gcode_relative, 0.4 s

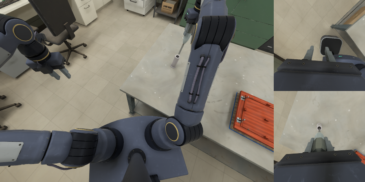R 567 -407 296, 2 0 -100, -2 -100 0, 34. L 373 290 282, 0 0 -100, 0 -100 0, 39. Base. Camera 36 -10 688, 45 -7 -89, -16 -99 0

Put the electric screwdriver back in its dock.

T1 G91 G1 X1.8 Y0.2 Z-23.0 A0.0 B0.0 C0.0 S1.0
